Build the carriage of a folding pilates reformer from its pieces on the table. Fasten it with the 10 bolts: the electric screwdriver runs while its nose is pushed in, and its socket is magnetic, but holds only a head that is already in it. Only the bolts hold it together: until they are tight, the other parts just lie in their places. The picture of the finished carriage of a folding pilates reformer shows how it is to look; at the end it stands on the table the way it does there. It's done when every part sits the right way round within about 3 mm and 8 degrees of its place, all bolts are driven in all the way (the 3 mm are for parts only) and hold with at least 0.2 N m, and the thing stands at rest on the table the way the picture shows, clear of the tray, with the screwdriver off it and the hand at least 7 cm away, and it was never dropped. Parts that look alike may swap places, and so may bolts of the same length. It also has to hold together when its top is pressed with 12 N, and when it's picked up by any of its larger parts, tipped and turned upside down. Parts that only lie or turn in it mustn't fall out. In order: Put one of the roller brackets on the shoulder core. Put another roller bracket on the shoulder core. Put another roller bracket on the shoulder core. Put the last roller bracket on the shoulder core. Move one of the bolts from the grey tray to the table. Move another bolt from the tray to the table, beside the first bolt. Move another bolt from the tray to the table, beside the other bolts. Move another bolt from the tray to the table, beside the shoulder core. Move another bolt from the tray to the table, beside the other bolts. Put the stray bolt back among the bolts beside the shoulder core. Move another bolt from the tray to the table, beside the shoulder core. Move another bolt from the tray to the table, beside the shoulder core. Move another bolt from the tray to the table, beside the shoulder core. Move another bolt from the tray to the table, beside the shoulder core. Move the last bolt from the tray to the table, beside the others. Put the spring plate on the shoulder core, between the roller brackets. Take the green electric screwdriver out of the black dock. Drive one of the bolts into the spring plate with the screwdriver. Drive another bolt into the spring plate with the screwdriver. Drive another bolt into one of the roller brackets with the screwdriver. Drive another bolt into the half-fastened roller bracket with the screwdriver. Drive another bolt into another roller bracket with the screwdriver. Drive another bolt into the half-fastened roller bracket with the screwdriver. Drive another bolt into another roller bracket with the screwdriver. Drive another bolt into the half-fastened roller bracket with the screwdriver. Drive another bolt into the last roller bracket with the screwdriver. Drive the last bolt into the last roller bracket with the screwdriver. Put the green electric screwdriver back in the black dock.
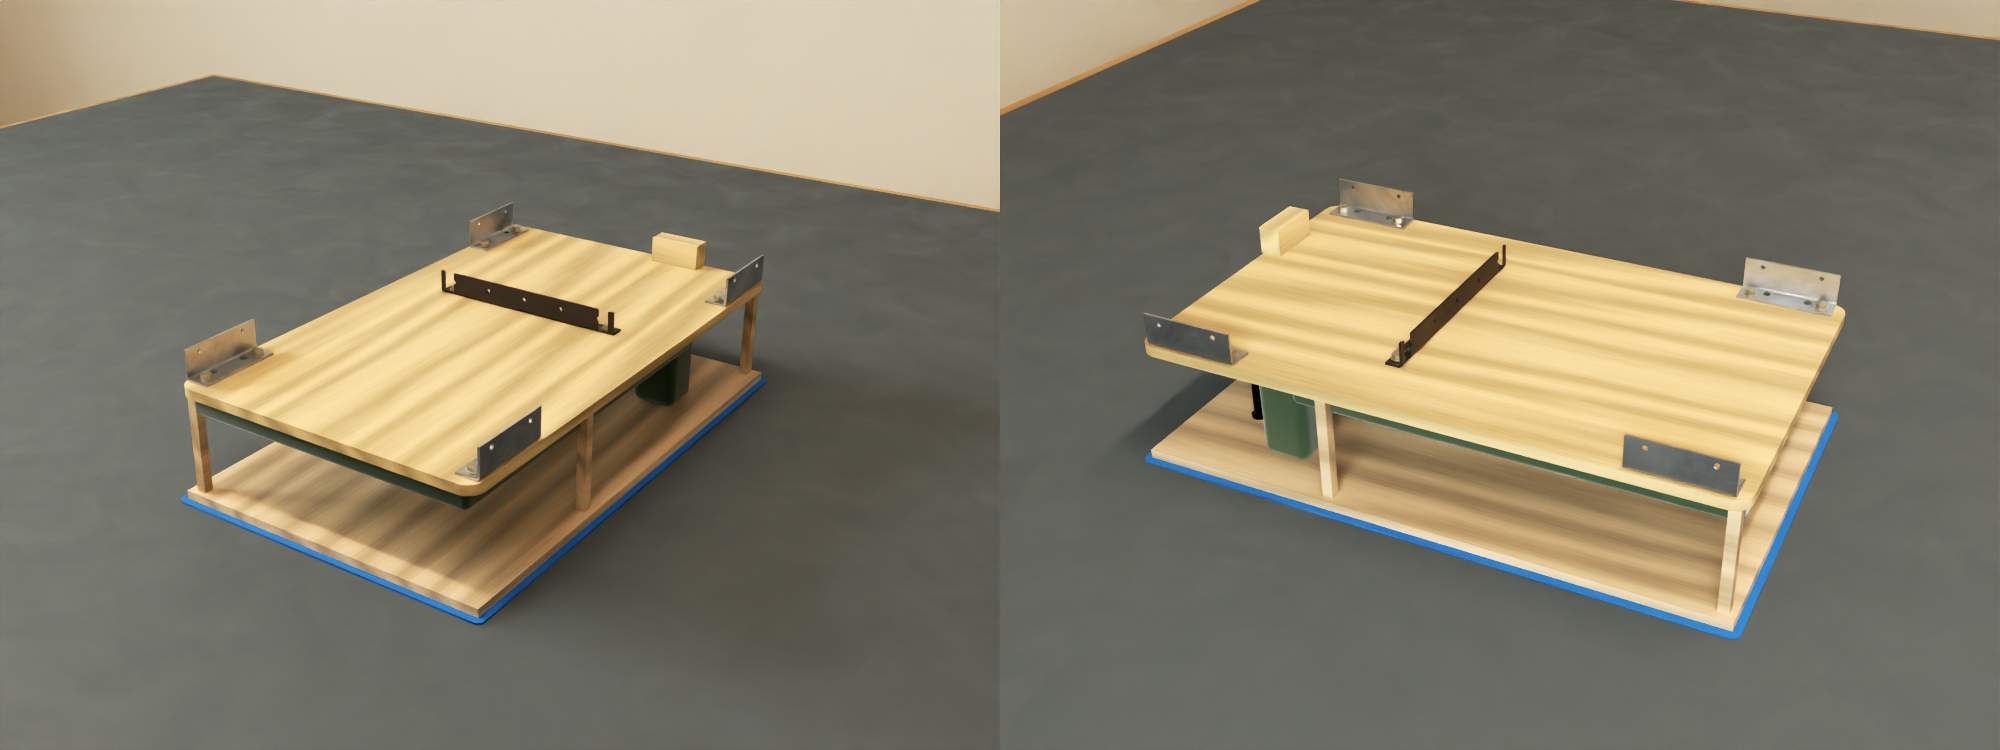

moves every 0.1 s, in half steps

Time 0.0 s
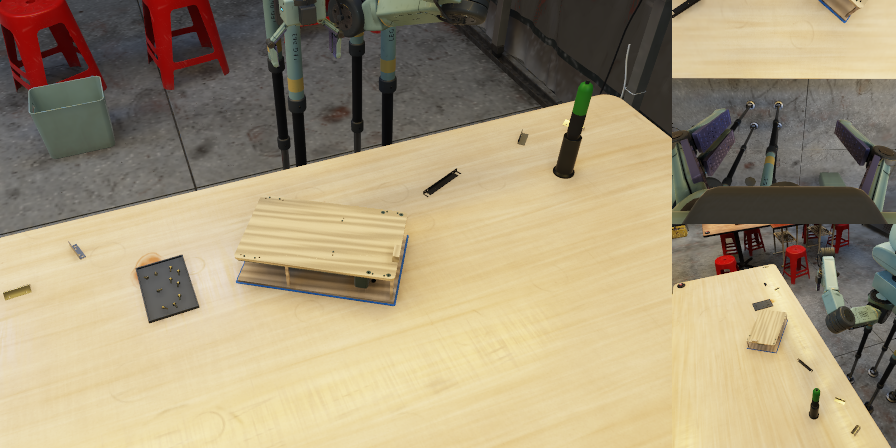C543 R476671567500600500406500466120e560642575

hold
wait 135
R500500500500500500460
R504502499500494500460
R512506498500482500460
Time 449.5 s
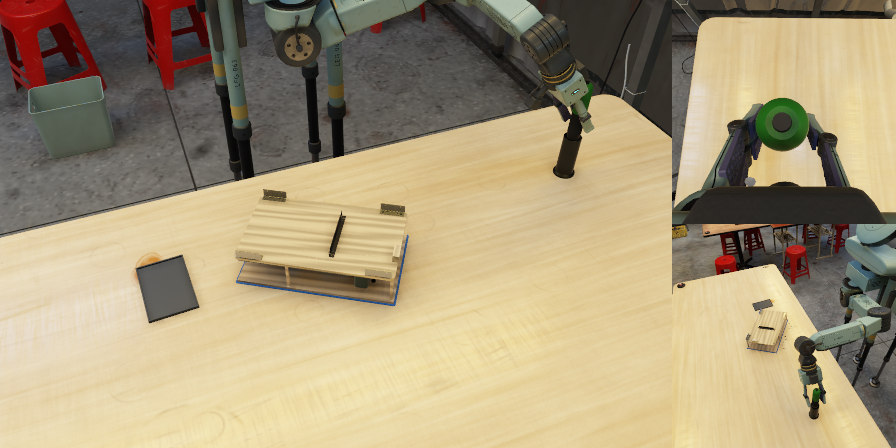C543 R621698547550585518534500406046e553649618

R498500500500500500460
R500500500500500500460
R500500500
hold
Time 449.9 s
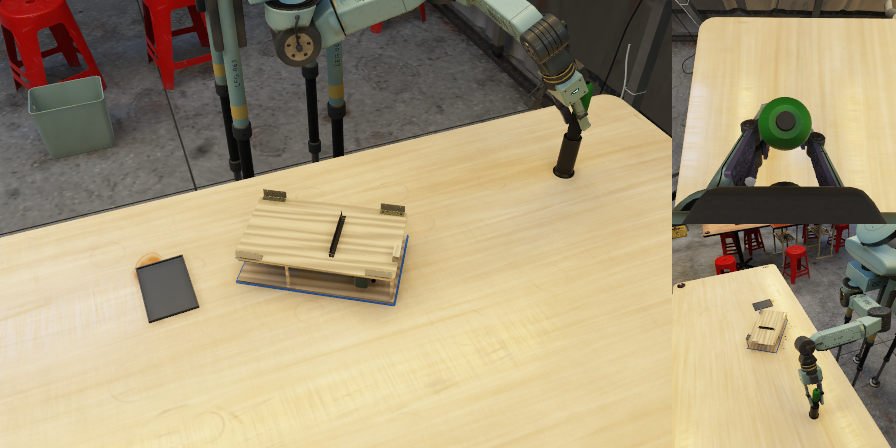C543 R621698548550585518534500406030e552649618

hold
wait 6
R500498500
R500494500
R500486500
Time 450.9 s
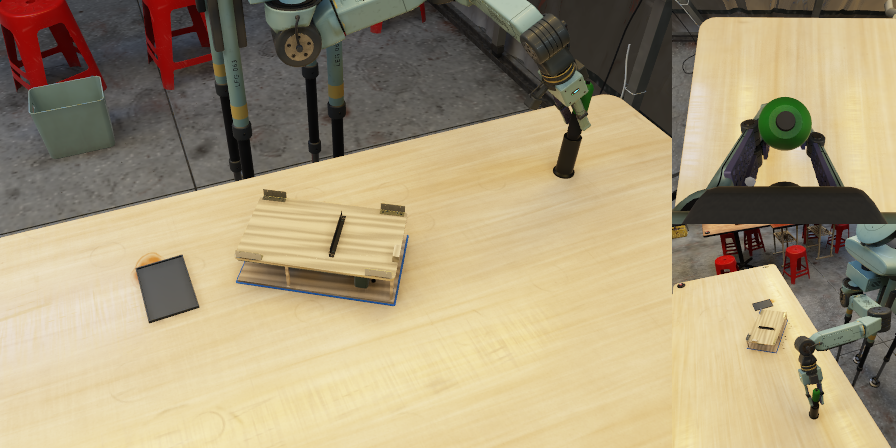C543 R621698548549585518534500406030e552649618

R500476500
R498466498
R500458498
R502448498
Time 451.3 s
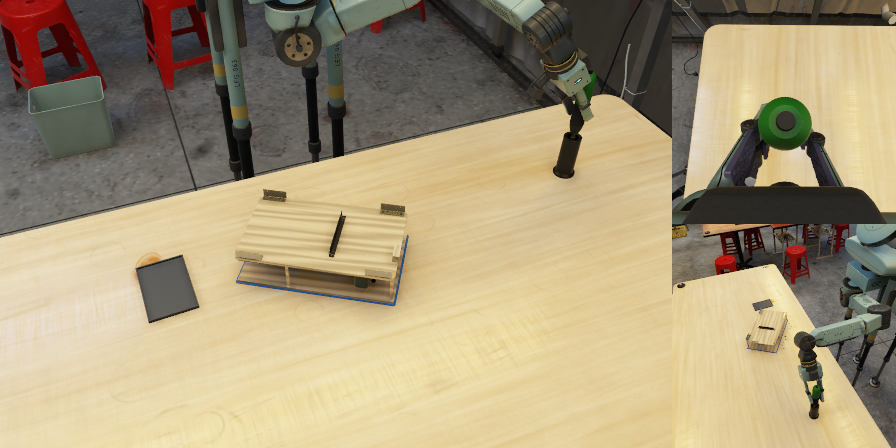C543 R621691547549585518534500406030e551646617

R502440502
R500432502
R498428500e496488490
R498428500e502496488
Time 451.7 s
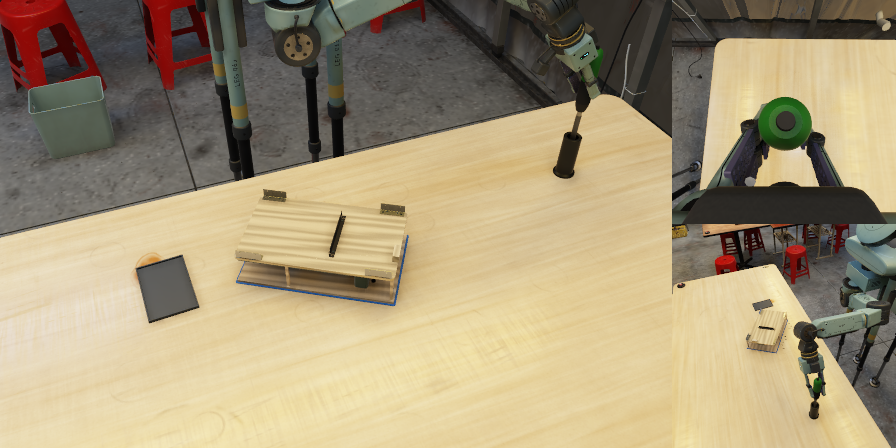C543 R621677547549585518534500406030e550642615

R500436500
R502448502
R500462502
R498478502
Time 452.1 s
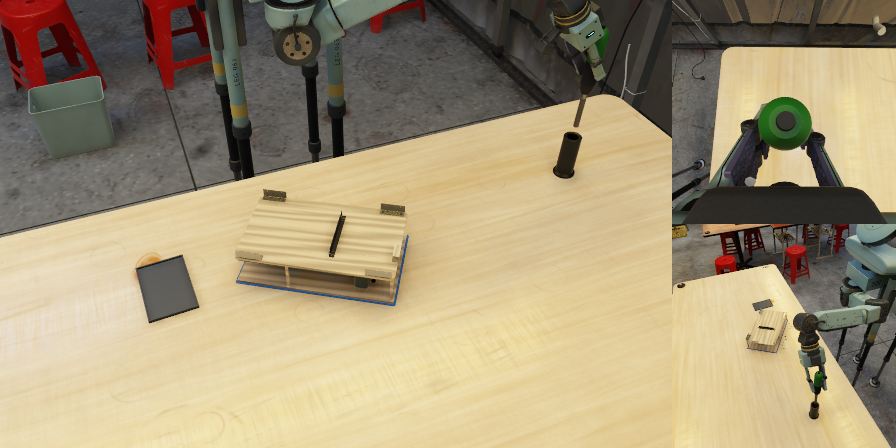C543 R622668548549585518534500406030e549639613

hold
hold
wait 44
R500496500
R498492500
